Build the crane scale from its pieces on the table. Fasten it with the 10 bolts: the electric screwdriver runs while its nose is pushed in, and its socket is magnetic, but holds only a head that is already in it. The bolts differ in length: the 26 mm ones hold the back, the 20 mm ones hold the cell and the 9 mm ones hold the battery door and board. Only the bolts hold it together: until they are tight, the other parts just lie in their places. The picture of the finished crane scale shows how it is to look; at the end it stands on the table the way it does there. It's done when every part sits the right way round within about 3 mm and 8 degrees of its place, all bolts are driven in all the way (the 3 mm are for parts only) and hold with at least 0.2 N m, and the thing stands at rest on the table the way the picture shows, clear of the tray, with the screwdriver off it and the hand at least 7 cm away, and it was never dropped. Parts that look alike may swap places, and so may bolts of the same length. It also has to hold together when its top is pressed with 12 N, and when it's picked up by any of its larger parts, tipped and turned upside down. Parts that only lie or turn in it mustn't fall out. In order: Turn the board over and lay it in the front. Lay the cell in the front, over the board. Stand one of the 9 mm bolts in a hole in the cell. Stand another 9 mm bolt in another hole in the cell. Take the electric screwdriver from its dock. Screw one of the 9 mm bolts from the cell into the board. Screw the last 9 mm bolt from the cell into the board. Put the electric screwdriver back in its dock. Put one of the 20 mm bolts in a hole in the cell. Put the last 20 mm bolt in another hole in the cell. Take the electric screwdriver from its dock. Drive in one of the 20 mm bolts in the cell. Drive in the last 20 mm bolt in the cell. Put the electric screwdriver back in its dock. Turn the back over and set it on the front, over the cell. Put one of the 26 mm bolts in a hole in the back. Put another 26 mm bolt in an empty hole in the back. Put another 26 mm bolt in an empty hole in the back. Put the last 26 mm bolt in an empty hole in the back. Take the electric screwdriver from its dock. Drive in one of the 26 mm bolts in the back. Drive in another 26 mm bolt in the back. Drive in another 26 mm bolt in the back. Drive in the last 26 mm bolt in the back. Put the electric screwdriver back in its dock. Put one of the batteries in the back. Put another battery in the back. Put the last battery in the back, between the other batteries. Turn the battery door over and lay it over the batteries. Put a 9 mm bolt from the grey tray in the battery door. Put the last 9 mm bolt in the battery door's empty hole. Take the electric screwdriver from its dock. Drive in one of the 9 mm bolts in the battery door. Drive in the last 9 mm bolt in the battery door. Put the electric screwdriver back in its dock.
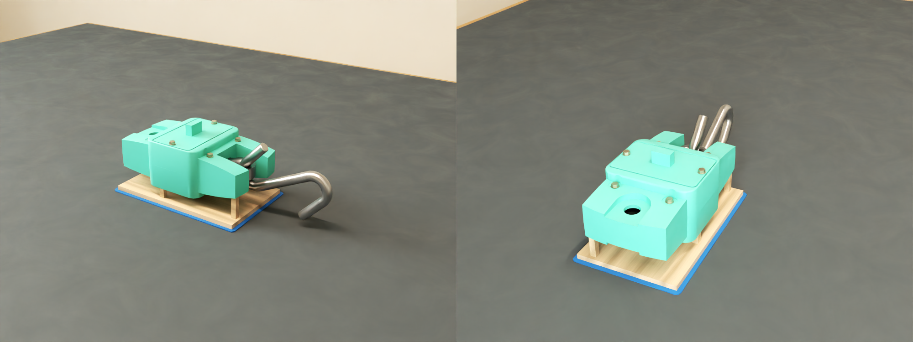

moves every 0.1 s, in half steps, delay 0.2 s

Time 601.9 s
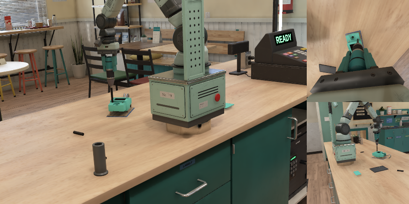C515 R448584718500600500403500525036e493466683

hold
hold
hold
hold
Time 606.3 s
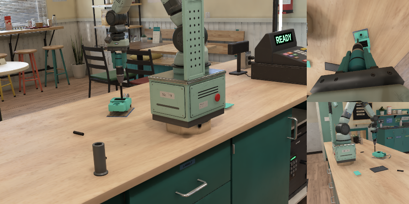C515 R460581716500600500403500525036e502461680

hold
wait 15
R503500499
R502504501
R499504502
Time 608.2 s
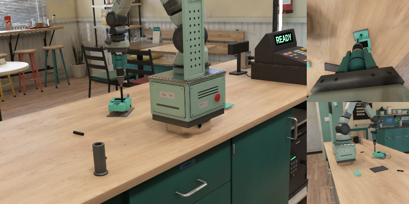C515 R460582716500600500403500525036e501461680

R498502499
hold
R501498498
R503498499
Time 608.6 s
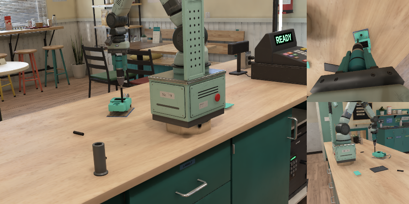C515 R460583716500600500403500525036e500462681

hold
R502500501
R501500503
hold
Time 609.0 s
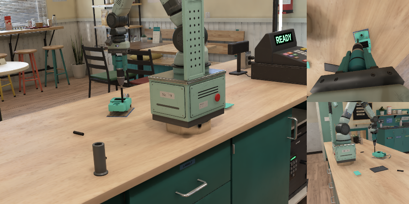C515 R460583715500600500403500525036e500462681

R499500502
R497500501
hold
R499500497
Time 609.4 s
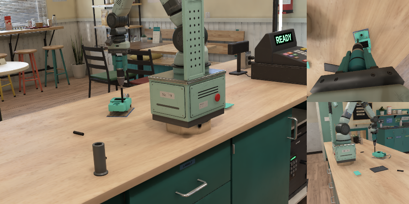C515 R460583716500600500403500525036e500462681

hold
R501504498
hold
R500506500
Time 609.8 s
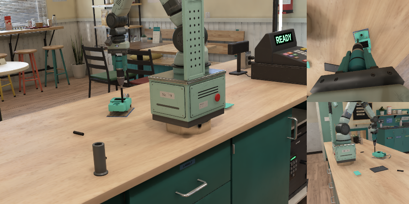C515 R460583716500600500403500525036e500462681

R500508500
R500508500
R500508500
R500510500
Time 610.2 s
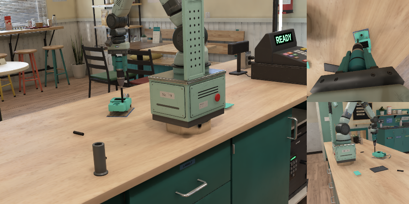C515 R460584716500600500403500525036e500462681

R500506500
hold
hold
hold
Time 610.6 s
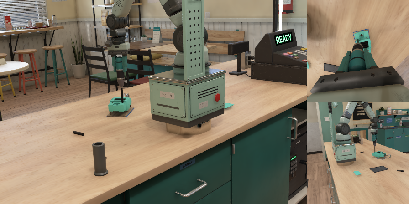C515 R460584716500600500403500524036e499462682

hold
hold
hold
hold
R500506500
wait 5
R500496500
R502482501
R502480501
hold
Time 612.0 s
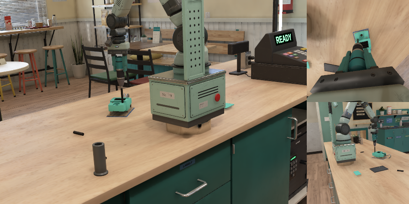C515 R460583716500600500403500524036e500462681

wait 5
R500496500
R498490499
R499480502
R502476518
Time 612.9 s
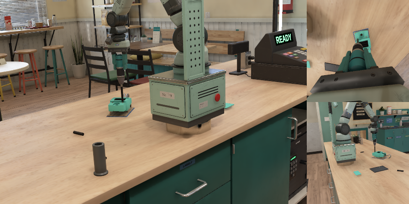C515 R460581716500600500403500525036e501461680

R507476539
R511484557
R513494564
R512502562
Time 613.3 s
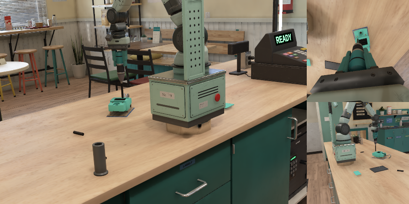C515 R461577720500600500403500525036e503460681

R511506551
R508512537
R504518518
R502516507
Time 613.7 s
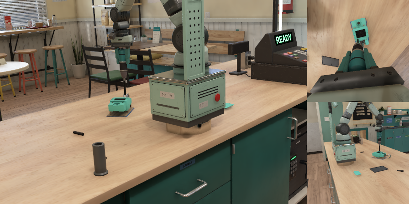C515 R463578732500600500403500525036e502463687

R502510501
hold
hold
hold
